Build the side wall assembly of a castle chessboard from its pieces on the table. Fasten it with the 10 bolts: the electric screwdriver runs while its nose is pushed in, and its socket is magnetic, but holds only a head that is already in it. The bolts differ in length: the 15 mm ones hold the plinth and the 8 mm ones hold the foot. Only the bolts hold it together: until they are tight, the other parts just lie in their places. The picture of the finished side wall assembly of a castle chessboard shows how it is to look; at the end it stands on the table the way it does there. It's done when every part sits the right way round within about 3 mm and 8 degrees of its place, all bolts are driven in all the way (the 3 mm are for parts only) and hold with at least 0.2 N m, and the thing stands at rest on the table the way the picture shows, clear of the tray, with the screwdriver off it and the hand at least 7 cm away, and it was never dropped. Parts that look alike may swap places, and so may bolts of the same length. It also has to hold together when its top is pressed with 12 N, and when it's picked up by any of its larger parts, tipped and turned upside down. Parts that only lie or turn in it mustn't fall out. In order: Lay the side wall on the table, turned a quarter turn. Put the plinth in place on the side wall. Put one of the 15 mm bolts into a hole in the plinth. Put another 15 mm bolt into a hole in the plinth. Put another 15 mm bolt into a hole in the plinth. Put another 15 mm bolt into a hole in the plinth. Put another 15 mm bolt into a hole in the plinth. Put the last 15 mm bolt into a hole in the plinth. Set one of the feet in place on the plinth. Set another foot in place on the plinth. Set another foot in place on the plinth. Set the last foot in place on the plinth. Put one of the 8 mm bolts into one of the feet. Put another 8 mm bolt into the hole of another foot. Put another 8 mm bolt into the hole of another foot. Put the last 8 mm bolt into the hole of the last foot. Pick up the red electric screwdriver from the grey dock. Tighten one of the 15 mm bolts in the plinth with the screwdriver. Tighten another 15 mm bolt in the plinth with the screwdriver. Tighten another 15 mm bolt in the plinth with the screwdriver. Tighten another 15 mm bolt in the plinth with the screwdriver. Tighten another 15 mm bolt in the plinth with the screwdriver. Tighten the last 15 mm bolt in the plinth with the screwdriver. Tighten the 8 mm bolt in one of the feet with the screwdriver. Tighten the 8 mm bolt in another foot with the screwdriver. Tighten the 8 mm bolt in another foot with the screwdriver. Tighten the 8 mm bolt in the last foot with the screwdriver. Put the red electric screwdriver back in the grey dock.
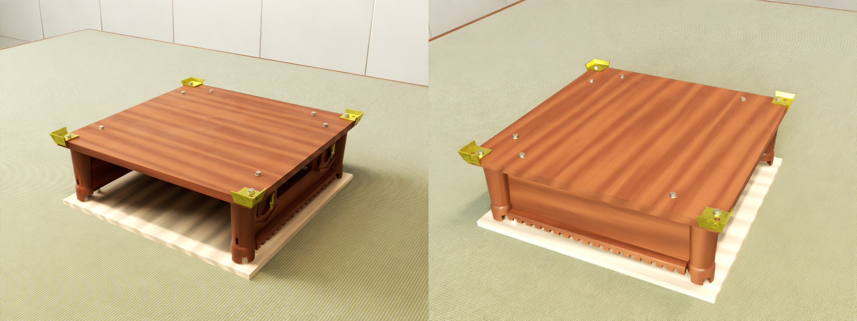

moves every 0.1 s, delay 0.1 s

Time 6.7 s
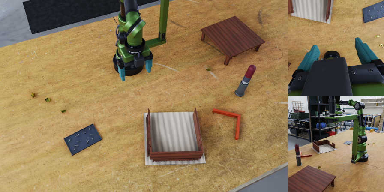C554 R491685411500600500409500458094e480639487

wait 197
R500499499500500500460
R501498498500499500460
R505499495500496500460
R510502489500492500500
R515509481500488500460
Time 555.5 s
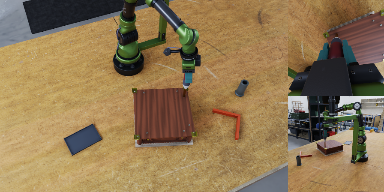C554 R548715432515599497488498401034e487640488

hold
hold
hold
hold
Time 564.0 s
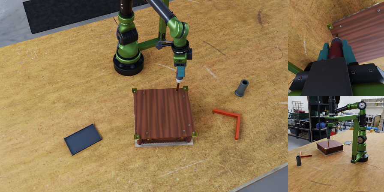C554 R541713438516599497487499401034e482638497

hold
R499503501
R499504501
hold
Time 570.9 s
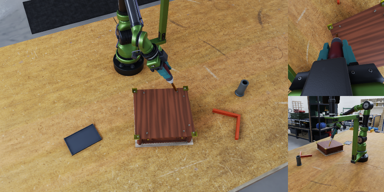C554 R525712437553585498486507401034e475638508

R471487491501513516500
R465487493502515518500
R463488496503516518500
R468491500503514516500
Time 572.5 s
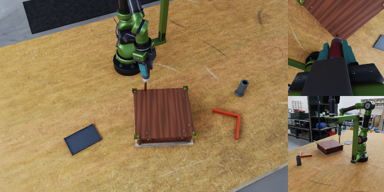C554 R503708434513599492452500412034e475639513

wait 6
R499501501
R497502501
R495504502
R495505502
R497504502
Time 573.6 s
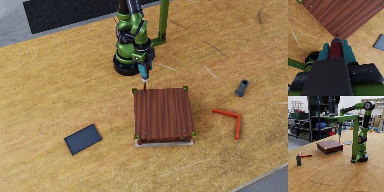C554 R502709435513599492452500412034e475639513

R499503501
R500503500
R500503500
R500502500
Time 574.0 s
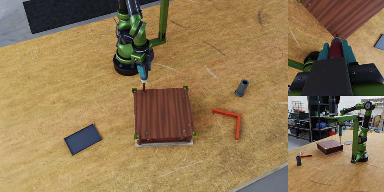C554 R501711435513599492452500412034e475639513

R500501500
hold
R500500501
R500501501
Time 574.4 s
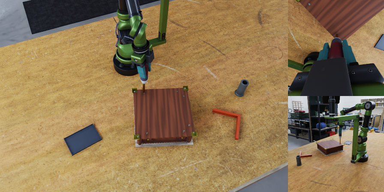C554 R501712435513599492452500412034e475639513

R499502501
R499502502
hold
hold
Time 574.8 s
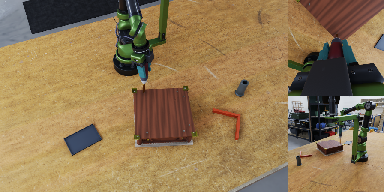C554 R501712435514599492452499412034e475639514

hold
hold
hold
hold
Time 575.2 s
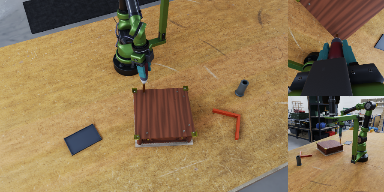C554 R501712435513599492452499412034e475639514

hold
R500503501
R500504501
hold
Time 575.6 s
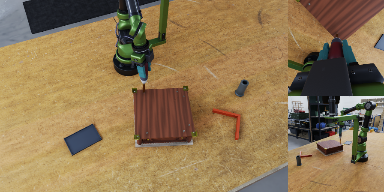C554 R501712435513599492452499412034e475639514

hold
R499504501
hold
R500504501
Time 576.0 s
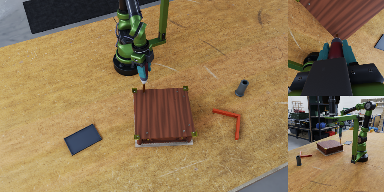C554 R501712435513599492452499412034e475639514

hold
R499504500
R497504500499500502500
hold
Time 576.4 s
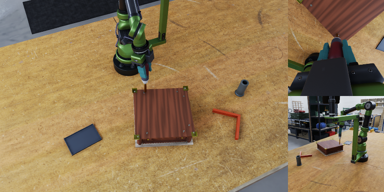C554 R502712435516598491452500412034e475639514

hold
R497504501
hold
R497504501
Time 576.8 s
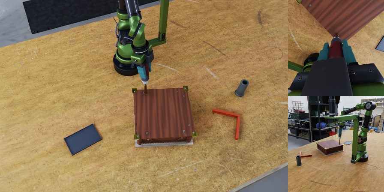C554 R502713436516598491452500412034e475639514

hold
R497504501
hold
R497504501
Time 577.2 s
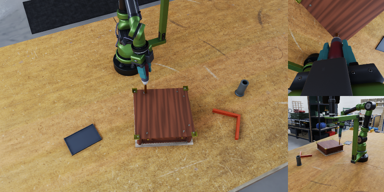C554 R502713435516598491452500412034e475639514

R497505501
R498505503
hold
R499504503
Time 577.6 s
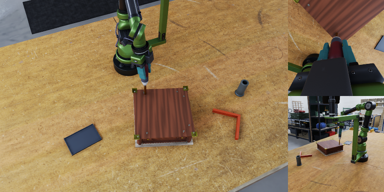C554 R501714435515598490452498412034e475639514

R499505502
hold
hold
R499504502
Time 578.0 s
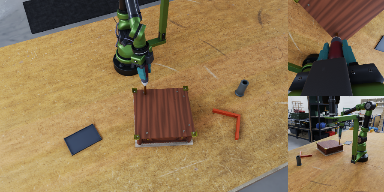C554 R501714435515598490452498412034e475639514

hold
R499504502
R499505502
hold
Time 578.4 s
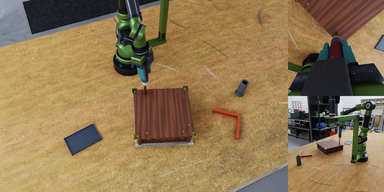C554 R501715435514599491452498412033e475639514

hold
hold
hold
hold
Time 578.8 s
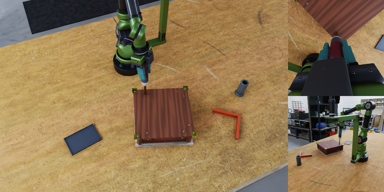C554 R501715435513599490452498412033e475639514

hold
R500504502
hold
hold
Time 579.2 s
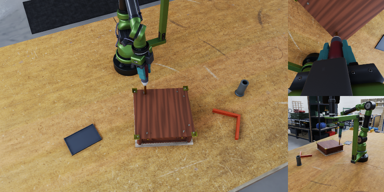C554 R501715435514599491452499412033e475639514

R500505502
hold
hold
hold
